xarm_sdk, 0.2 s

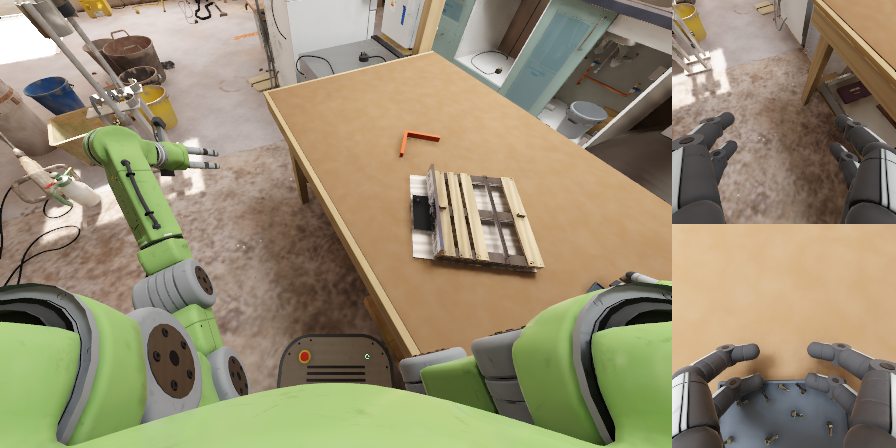R 237 -717 775, 29 -41 -86, -82 -58 0, 46, tips 18 -31 131, 18 31 131, -18 30 131, -18 -31 131. L 631 427 848, 67 1 -74, 2 -100 0, 112, tips 18 64 146, 18 -64 147, -18 -64 146, -18 64 147. Base. Head 0 58. Camera 102 0 1338, 53 0 -85, 0 -100 0
right.set_servo_cartesian([236.8, -717.3, 774.6, -179.9, -30.2, -54.9])
right.set_gripper_position(313)
right.move_thumb(18.4, -31.2, 130.7)
right.move_index(18.4, 31.2, 131.1)
right.move_middle(-18.4, 30.5, 130.8)
right.move_ring(-18.4, -30.9, 130.8)
left.set_servo_cartesian([631.4, 427.0, 848.4, 179.8, -42.4, 1.3])
left.set_gripper_position(754)
left.move_thumb(18.4, 64.1, 146.5)
left.move_index(18.4, -63.7, 146.6)
left.move_middle(-18.4, -64.4, 146.4)
left.move_ring(-18.4, 64.3, 146.9)
base.move(0.0, 0.0, 0.0)
head.move(0.0, 57.9)

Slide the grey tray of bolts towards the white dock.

right.set_servo_cartesian([231.5, -712.7, 768.8, -180.0, -30.1, -55.3])
right.set_gripper_position(309)
right.move_thumb(18.4, -30.6, 130.8)
right.move_middle(-18.4, 33.4, 131.8)
right.move_ring(-18.4, -32.6, 132.2)
left.set_servo_cartesian([631.3, 426.7, 848.7, 179.7, -42.6, 1.5])
left.set_gripper_position(755)
left.move_index(18.4, -64.1, 146.6)
left.move_middle(-18.4, -64.2, 146.4)
base.move(0.1, 0.0, 0.0)
